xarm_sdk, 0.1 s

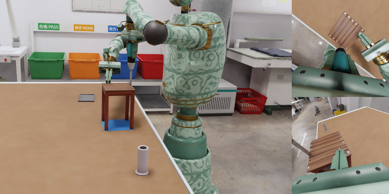R 466 90 214, 15 86 -49, 99 -17 1, 2. L 362 141 350, -1 -1 -100, 45 -89 1, 34. Base. Camera 620 1620 588, -21 -94 -28, -98 21 5
right.set_servo_cartesian([466.2, 89.9, 214.0, 178.7, -60.6, 81.3])
right.set_gripper_position(13)
left.set_servo_cartesian([362.0, 140.5, 350.4, 179.6, 0.5, 27.0])
left.set_gripper_position(263)
base.move(0.0, 0.0, 0.0)

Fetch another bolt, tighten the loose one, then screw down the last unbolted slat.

right.set_servo_cartesian([466.2, 89.6, 210.5, 179.5, -60.1, 80.5])
right.set_gripper_position(2)
left.set_servo_cartesian([362.3, 141.5, 352.0, 179.8, 0.5, 26.9])
left.set_gripper_position(0)
base.move(0.0, -0.1, 0.0)
